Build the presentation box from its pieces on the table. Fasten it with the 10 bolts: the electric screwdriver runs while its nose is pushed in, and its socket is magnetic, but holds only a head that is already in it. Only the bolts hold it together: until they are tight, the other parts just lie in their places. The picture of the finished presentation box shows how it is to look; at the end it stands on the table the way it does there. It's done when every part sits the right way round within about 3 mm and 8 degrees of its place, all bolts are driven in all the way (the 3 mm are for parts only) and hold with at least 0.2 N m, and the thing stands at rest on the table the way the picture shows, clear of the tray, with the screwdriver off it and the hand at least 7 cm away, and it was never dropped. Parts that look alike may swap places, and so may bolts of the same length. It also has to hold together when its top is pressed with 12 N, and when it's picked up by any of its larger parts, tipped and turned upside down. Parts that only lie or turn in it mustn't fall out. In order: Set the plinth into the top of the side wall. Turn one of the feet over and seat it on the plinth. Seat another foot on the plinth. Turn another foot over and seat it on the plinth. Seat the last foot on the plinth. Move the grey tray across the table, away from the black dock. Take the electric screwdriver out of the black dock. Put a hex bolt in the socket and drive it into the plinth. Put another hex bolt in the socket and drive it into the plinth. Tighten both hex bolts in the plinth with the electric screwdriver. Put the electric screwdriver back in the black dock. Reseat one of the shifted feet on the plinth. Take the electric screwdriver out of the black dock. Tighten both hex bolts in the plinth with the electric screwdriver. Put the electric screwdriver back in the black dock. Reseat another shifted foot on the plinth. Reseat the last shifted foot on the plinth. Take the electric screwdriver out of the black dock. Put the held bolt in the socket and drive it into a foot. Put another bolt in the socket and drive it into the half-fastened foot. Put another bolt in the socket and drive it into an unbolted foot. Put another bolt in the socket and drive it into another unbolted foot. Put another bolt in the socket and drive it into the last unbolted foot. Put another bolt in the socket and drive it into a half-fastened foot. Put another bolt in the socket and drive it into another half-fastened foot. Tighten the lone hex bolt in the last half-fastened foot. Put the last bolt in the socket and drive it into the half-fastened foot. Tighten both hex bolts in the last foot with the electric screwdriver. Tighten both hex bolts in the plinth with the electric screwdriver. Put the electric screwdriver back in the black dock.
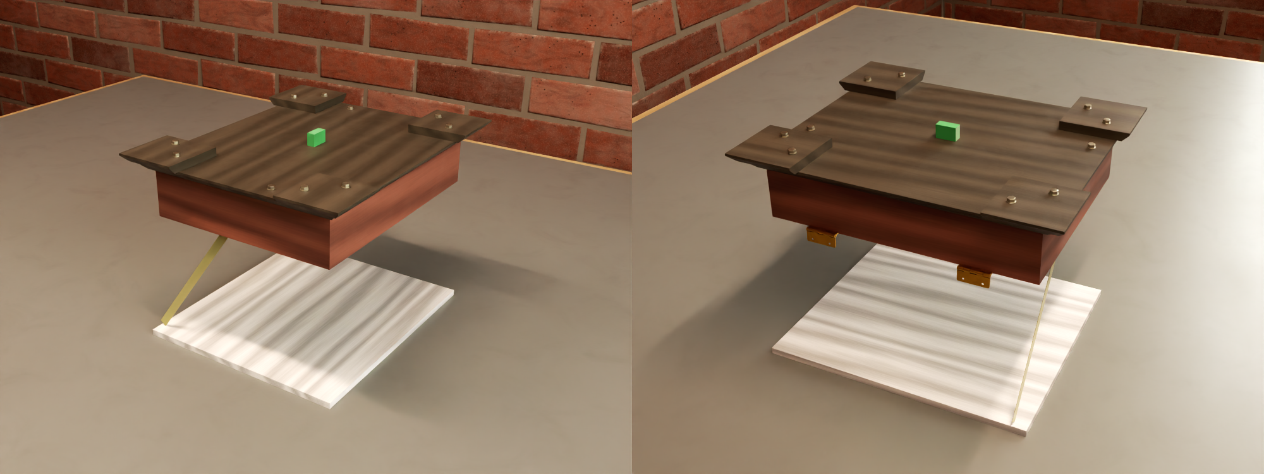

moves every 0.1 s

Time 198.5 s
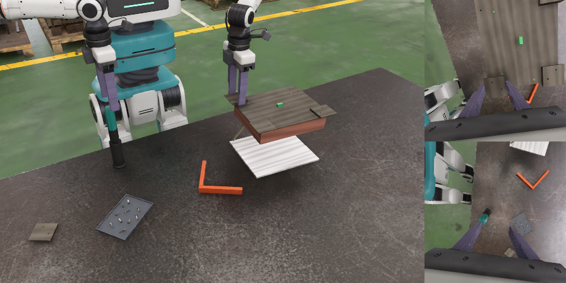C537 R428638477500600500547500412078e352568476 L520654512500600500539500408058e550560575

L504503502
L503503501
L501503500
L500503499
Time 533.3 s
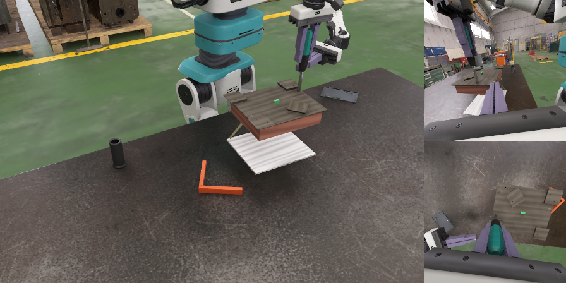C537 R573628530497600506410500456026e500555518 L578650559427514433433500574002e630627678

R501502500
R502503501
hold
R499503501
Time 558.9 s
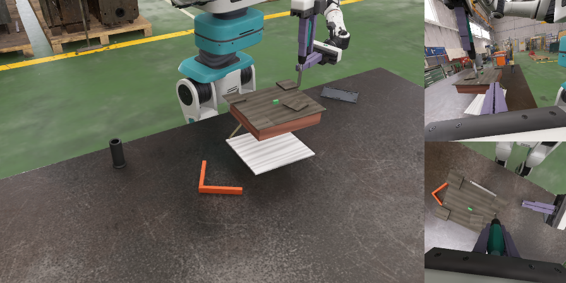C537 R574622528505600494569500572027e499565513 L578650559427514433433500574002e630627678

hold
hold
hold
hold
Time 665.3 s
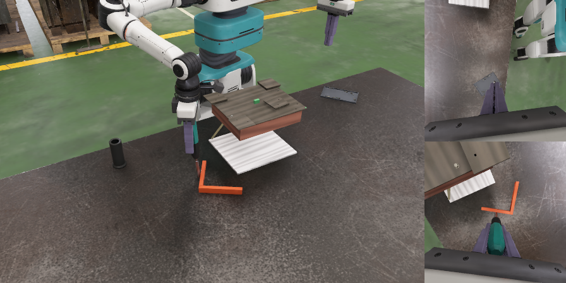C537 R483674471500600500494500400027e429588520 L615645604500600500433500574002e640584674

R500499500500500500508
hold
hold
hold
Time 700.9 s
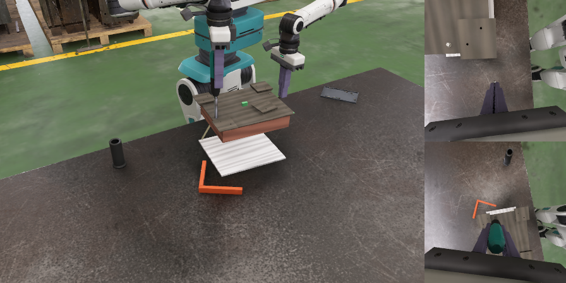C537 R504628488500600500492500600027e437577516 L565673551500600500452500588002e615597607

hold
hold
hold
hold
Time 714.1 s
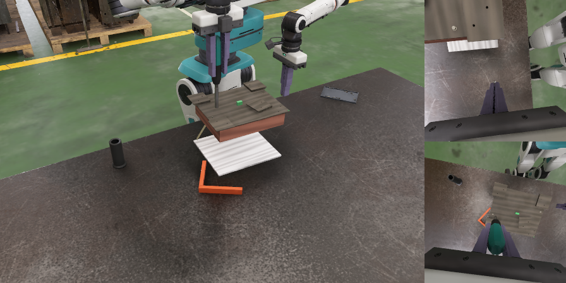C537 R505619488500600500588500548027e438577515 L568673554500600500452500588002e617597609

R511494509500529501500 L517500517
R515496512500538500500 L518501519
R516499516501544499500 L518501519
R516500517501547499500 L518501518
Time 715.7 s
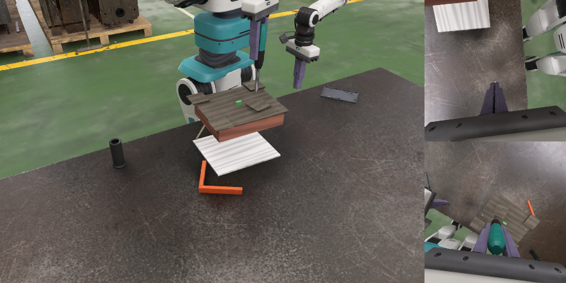C537 R535619514500600500433500426027e460562511 L581673568501600501452500588002e629595624

R517499516500548500500e516486502
R516498516500548500500
R516499516500549500500
R516499515500549500500
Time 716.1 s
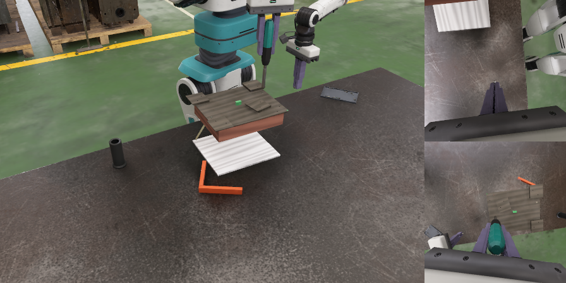C537 R542619522500600500400500491027e467556512 L581673568501600501452500588002e629595624

R516499515500548500500e516484507
R516500514500546500500
R516503514500543500500
R514507512500536500500
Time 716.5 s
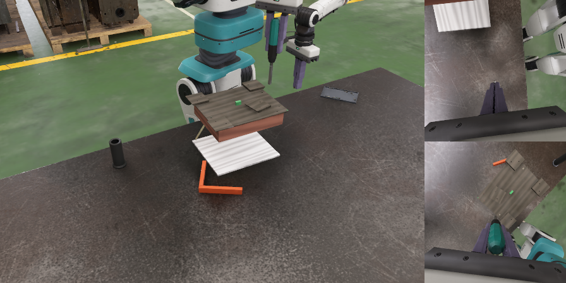C537 R549620528499600500417499555027e475551515 L581673568501600501452500588002e629595624

R509512509500526500500
R505514505500516500500
R502512503
R500508502
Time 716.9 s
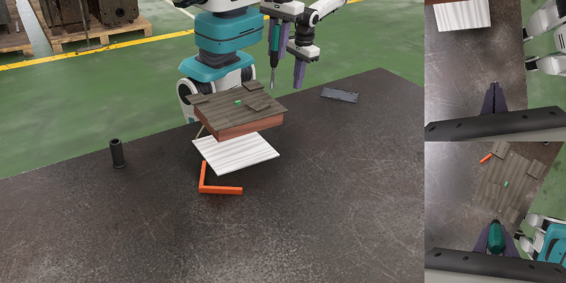C537 R551626530500600500429500571027e479550515 L581673568501600501452500588002e629595624

hold
hold
R500499499499501500500
hold
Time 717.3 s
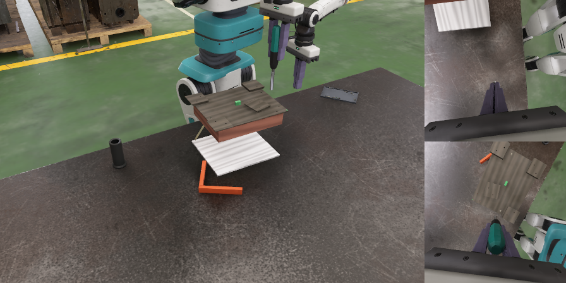C537 R551626530500600500430500571027e479551515 L581673568501600501452500588002e629595624

hold
hold
hold
hold
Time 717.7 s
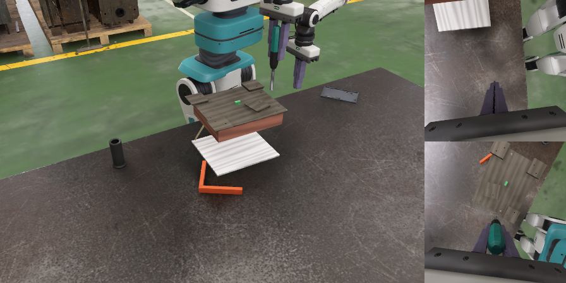C537 R551626530500600499430500571027e479550515 L581673568501600501452500588002e629595624

hold
hold
hold
hold
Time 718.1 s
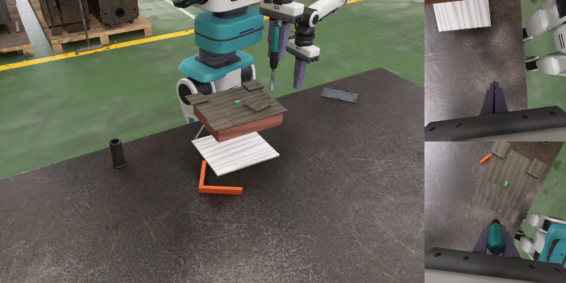C537 R551626530500600499430500571027e479550515 L581673568501600501452500588002e629595624

hold
hold
hold
hold
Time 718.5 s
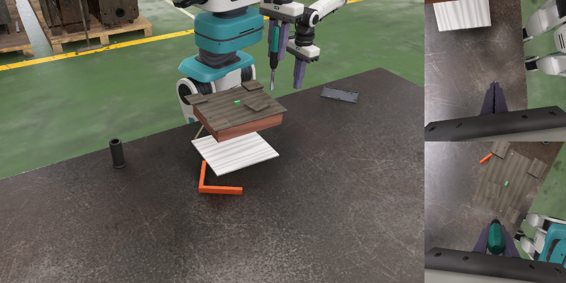C537 R551626530500600499430500571027e479550515 L581673568501600501452500588002e629595624

hold
hold
hold
hold
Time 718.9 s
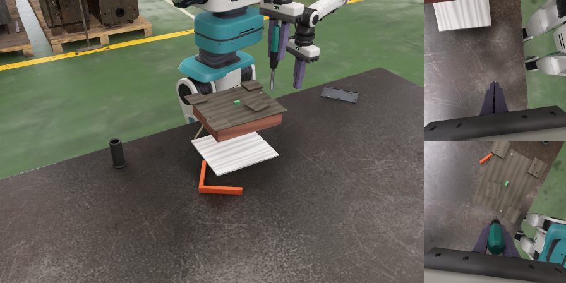C537 R551626530500600499430500571027e479550515 L581673568501600501452500588002e629595624

hold
hold
hold
hold
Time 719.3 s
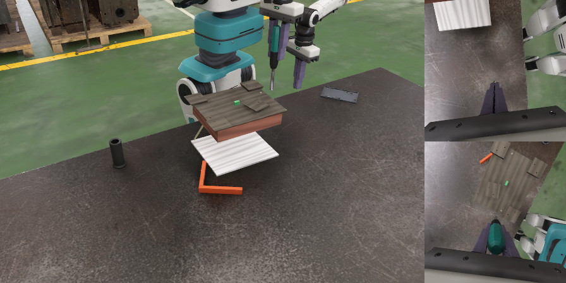C537 R551626530500600499430500571027e479550515 L581673568501600501452500588002e629595624

hold
hold
hold
hold
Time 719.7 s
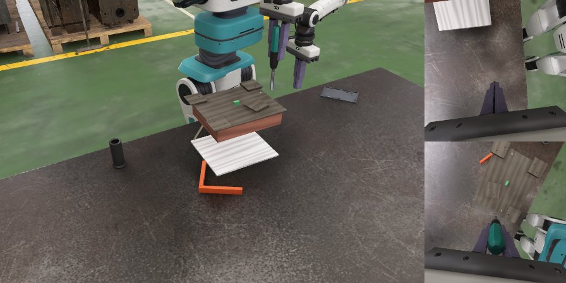C537 R551626530500600499430500571027e479550515 L581673568501600501452500588002e629595624

R500501500
R498502500
R496501500
R494500501
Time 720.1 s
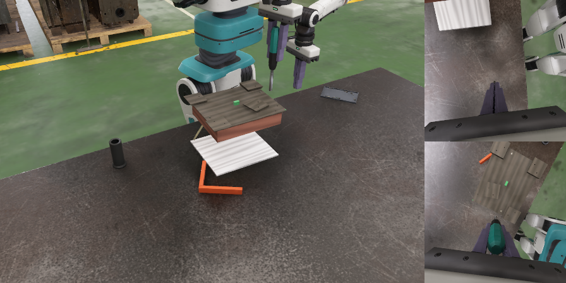C537 R550627530500600499430500571027e478551515 L581673568500600501452500588002e629595624

R492499501
R490499501
R489499501
R491499500
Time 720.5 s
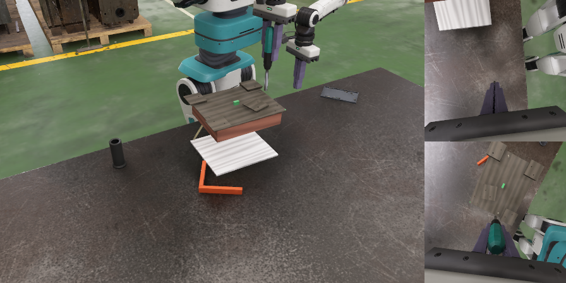C537 R546627531500600499430500571027e474551514 L581673568500600501452500588002e629595624

R493500500
R496500501
R498499501
hold
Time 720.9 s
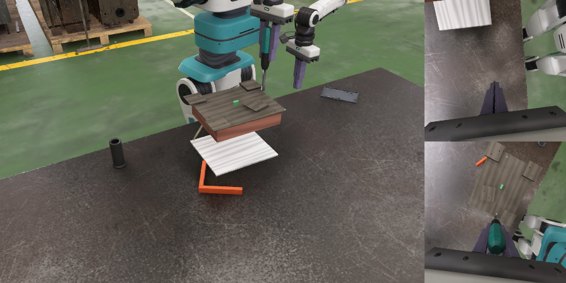C537 R544627531500600499430500571027e472552514 L581673568500600501452500588002e629595624

hold
hold
hold
R499499499
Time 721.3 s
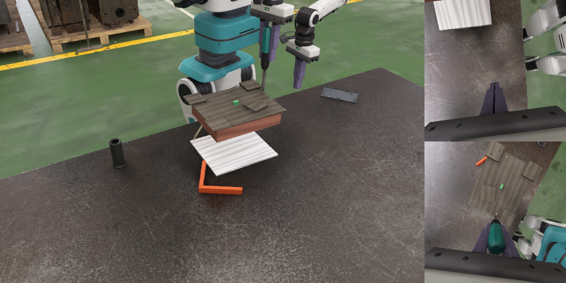C537 R544627531500600499430500571027e472552514 L581673568501600501452500588002e629595624

R494500497
R490501496
R493501497
R498502499
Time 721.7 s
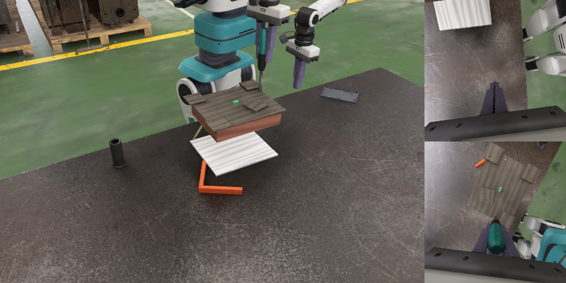C537 R541628529500600499430500571027e469553514 L581673568501600501452500588002e629595624

R500504500
R500506500e500499500
hold
hold
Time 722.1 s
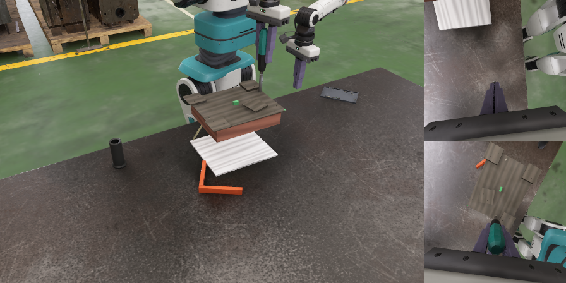C537 R542628529500600498430501571027e469552514 L581673568501600501452500588002e629595624

R499504501
hold
R499504502
R500503503
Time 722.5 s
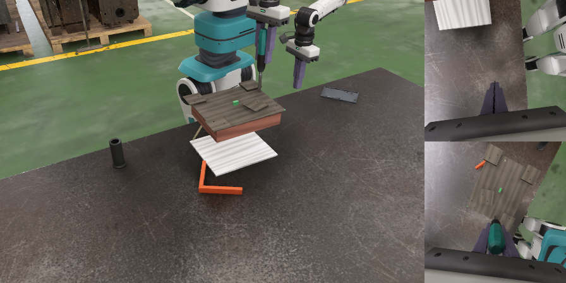C537 R541628529499600498430500571027e469552514 L581673568501600501452500588002e629595624

hold
R501503500
R502503500
R502503501
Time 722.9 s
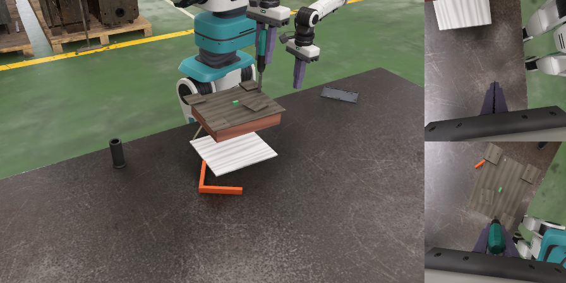C537 R541629529499600499430500571027e469552514 L581673568501600501452500588002e629595624

R501502501
R499502501
R500501501
R501500500
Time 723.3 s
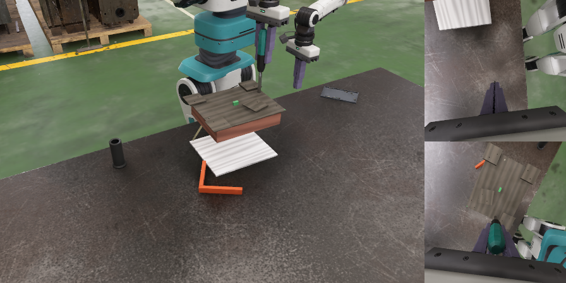C537 R541628529499600499430500571027e469552514 L581673568501600501452500588002e629595624

hold
hold
R501500501
hold
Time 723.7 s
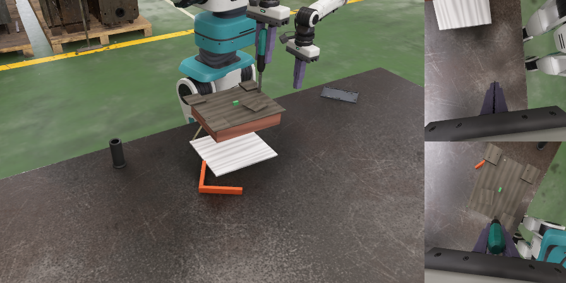C537 R541628529499600499430500571027e469552514 L581673568501600501452500588002e629595624

hold
hold
hold
hold
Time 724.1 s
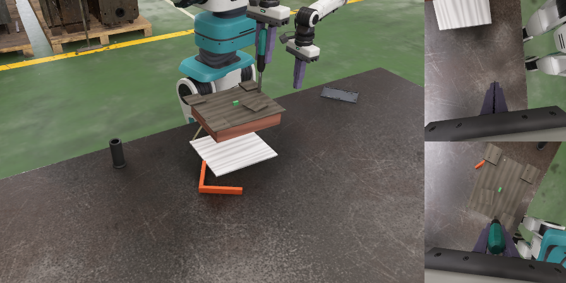C537 R541628529499600499430500571027e469552514 L581673568501600501452500588002e629595624

hold
hold
hold
hold
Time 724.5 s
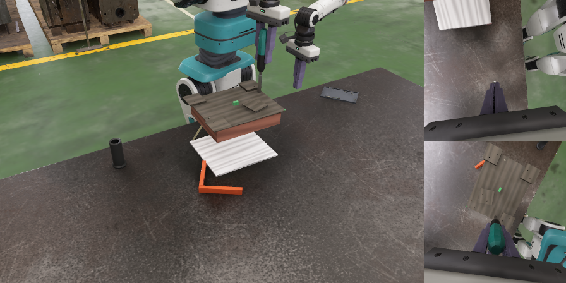C537 R541628529499600499430500571027e469552514 L581673568501600501452500588002e629595624

hold
hold
hold
hold
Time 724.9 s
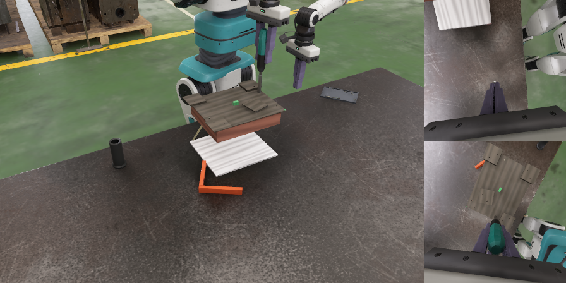C537 R541628529499600499430500571027e469552514 L581673568501600501452500588002e629595624

R500503501
R499506500
R499506500
hold
